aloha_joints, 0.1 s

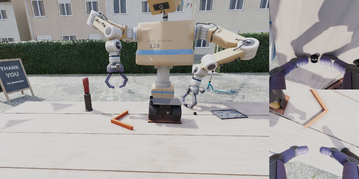R joints 110 30 -125 103 -55 6 -140, 428 -239 142, 12 7 -99, 50 -87 0, 24, tips 0 -21 130, 0 20 131. L joints 65 41 -106 120 -46 -37 2, 278 160 0, 17 -29 -94, 87 50 0, 24, tips 0 20 130, 0 -20 130. Torso joints 508. Base. Camera 1163 48 366, -93 -23 -28, -24 97 -2
[1.129, 0.708, -1.851, 2.102, -0.806, -0.654, 0.042, 0.19, 0.000, 0.020, 0.130, 0.000, -0.020, 0.130, 1.926, 0.530, -2.188, 1.790, -0.966, 0.097, -2.435, 0.19, 0.000, -0.021, 0.130, 0.000, 0.020, 0.131, 0.508, 0.000, 0.000, 0.000]

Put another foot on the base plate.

[1.125, 0.708, -1.851, 2.099, -0.799, -0.656, 0.035, 0.18, 0.000, 0.018, 0.130, 0.000, -0.018, 0.130, 1.925, 0.530, -2.188, 1.789, -0.966, 0.098, -2.435, 0.19, 0.000, -0.020, 0.130, 0.000, 0.019, 0.131, 0.508, 0.000, 0.000, 0.000]
